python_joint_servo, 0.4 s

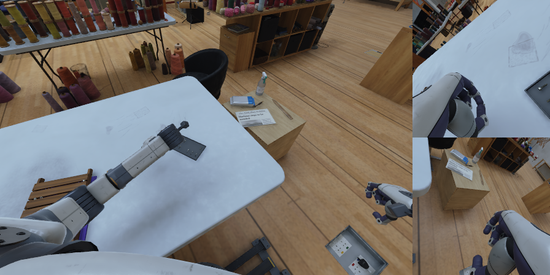R joints -26 53 23 118 50 -62 11, 420 -448 128, 0 0 -100, 100 0 0, 26, tips 16 18 107, 16 76 107, 6 44 75, -10 40 66, -21 39 59. L joints 24 30 -36 96 -3 -109 92, 517 323 47, -6 9 -99, -36 -93 -6, 0, tips 18 -41 105, 19 -54 107, 7 -45 62, -10 -43 56, -22 -42 51. Torso joints 734. Base. Head 12 49. Camera 126 16 682, 64 14 -76, 21 -98 0
right.servo_j([-0.456, 0.921, 0.401, 2.063, 0.879, -1.081, 0.196])
right.gripper.move(0.026)
right.move_thumb(0.016, 0.018, 0.107)
right.move_index(0.016, 0.076, 0.107)
right.move_middle(0.006, 0.044, 0.075)
right.move_ring(-0.010, 0.040, 0.066)
right.move_little(-0.021, 0.039, 0.059)
left.servo_j([0.416, 0.524, -0.632, 1.678, -0.049, -1.897, 1.605])
left.gripper.move(0.000)
left.move_thumb(0.018, -0.041, 0.105)
left.move_index(0.019, -0.054, 0.107)
left.move_middle(0.007, -0.045, 0.062)
left.move_ring(-0.010, -0.043, 0.056)
left.move_little(-0.022, -0.042, 0.051)
torso.move(0.734)
base.move(0.000, 0.000, 0.000)
head.move(0.211, 0.862)

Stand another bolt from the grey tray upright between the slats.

right.servo_j([-0.455, 0.921, 0.397, 2.061, 0.875, -1.080, 0.197])
right.move_thumb(0.017, 0.018, 0.107)
right.move_middle(0.006, 0.044, 0.074)
right.move_ring(-0.010, 0.041, 0.066)
right.move_little(-0.021, 0.040, 0.060)
left.servo_j([0.201, 0.798, -0.553, 1.896, 0.059, -1.789, 1.513])
left.move_thumb(0.018, -0.045, 0.103)
left.move_index(0.020, -0.050, 0.104)
left.move_middle(0.007, -0.045, 0.063)
left.move_little(-0.021, -0.042, 0.051)
torso.move(0.736)
head.move(0.209, 0.862)
